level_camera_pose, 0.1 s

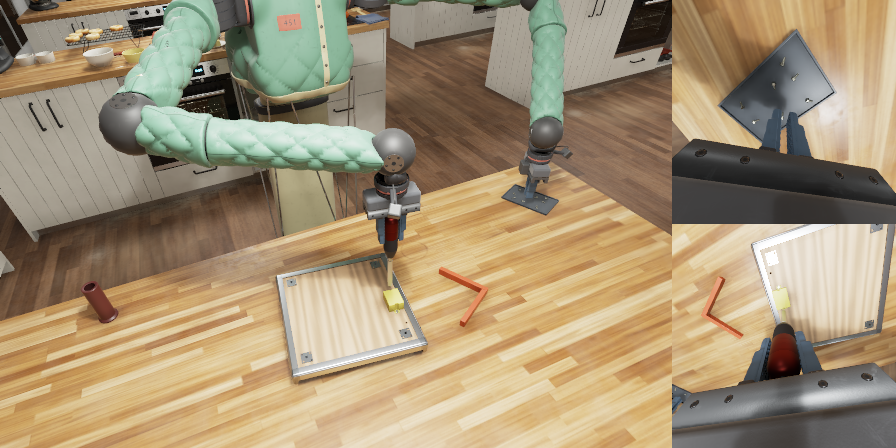R 80 597 680, 0 100 0, -98 0 -20, 32. L 558 782 1062, 0 100 0, -12 0 -99, 10. Base. Camera 821, -4 63 77, 100 7 0
R520649420500600500402500480032 L640696515500600500488500401010 B500500500

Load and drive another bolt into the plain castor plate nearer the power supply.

R520653420500600501402500480000 L640700515500600500488500401010
